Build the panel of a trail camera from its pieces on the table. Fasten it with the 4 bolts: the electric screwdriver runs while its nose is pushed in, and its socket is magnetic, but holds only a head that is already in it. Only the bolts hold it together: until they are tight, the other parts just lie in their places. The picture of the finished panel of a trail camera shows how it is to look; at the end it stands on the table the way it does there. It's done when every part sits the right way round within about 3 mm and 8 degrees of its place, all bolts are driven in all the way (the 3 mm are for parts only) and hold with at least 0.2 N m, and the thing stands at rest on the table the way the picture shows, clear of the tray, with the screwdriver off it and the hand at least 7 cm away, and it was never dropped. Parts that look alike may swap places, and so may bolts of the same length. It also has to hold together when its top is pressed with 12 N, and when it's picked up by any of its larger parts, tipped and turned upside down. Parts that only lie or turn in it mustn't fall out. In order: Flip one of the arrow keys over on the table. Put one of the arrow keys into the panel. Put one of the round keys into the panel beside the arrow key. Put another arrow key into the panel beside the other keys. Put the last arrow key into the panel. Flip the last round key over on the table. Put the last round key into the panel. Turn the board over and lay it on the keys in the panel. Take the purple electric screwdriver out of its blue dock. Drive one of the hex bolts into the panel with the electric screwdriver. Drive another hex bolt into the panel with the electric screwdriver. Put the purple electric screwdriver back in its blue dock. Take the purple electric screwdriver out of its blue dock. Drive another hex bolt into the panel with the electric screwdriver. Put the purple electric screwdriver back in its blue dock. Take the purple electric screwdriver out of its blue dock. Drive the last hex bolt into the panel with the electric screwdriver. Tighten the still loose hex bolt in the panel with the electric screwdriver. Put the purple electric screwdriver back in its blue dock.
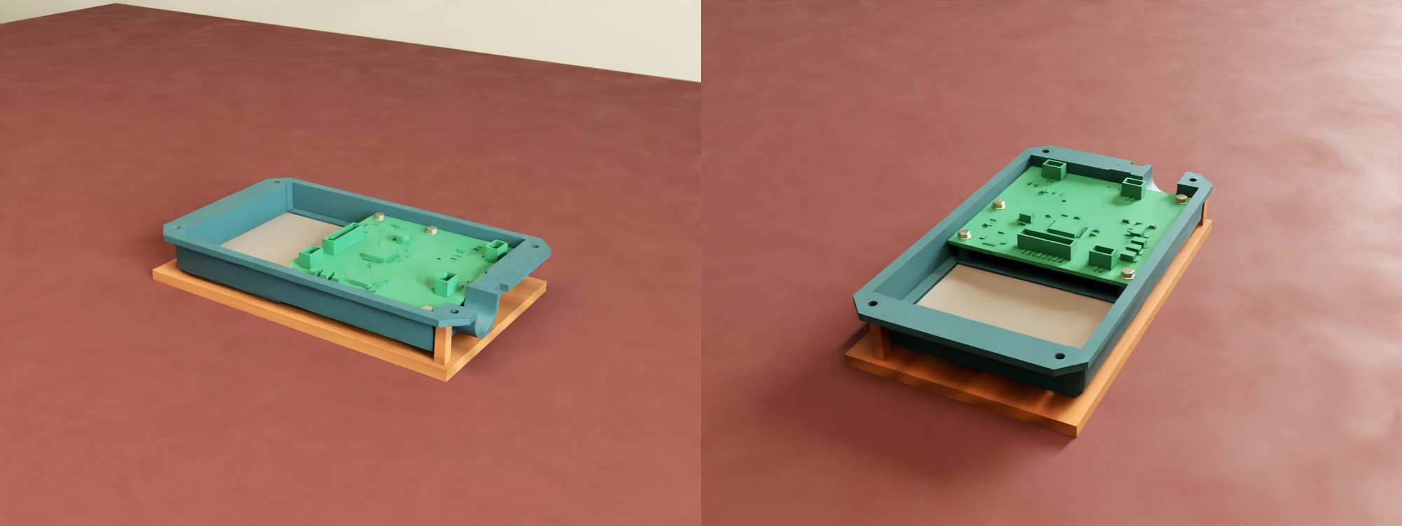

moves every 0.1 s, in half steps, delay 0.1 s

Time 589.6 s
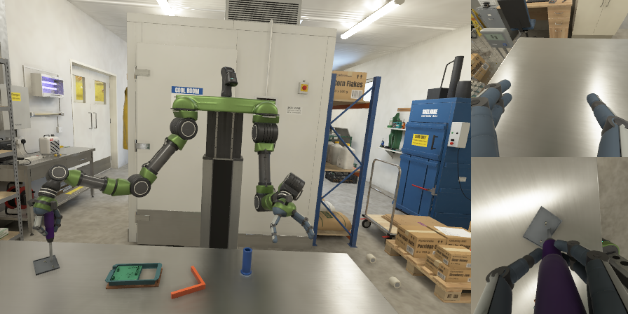C510 R312630494501600504514495599017t500483644i512516646m488519646e381595559 L556604460519560422402514487118t500568645i512433646m488433647e545614577

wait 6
R502498501
hold
R503498502
hold
hold
hold
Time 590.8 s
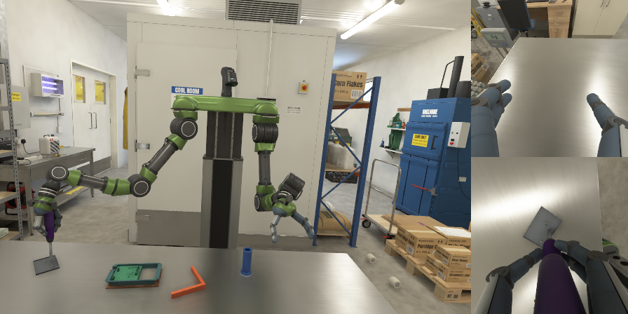C510 R312630494501600504514495599017t500483644i512516646m488519646e381595559 L556604460519560422402514487118t500568645i512433646m488433647e545614577

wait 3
R502498501497500500500
R500498500
R496498492498492499500
R493498482500484500500
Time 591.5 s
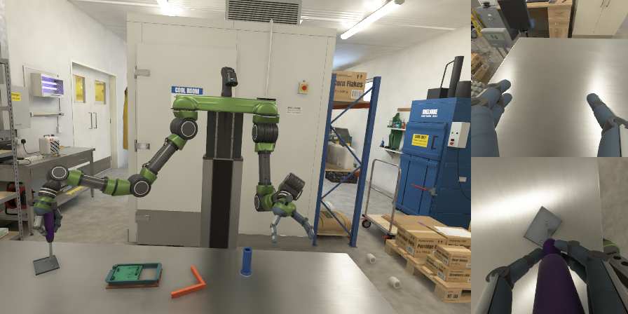C510 R312630494501600504514496599017t500483644i512516646m488519646e381595559 L556604460519560422402514487118t500568645i512433646m488433647e545614577

R489498474500472500500i500478490
R489496472500462500500
R488496476499458502500
R488498483497460500500
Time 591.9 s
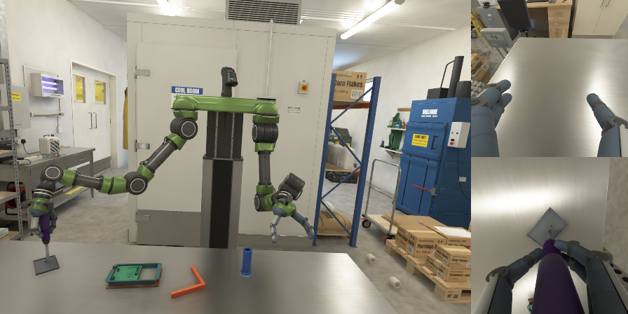C510 R310630490501600504498496600017t500483644i512516646m488519646e378591556 L556604460519560422402514487118t500568645i512433646m488433647e545614577

R484498495497462500500
R476498505498462499500
R472498511500458500500
R469498512500454500500
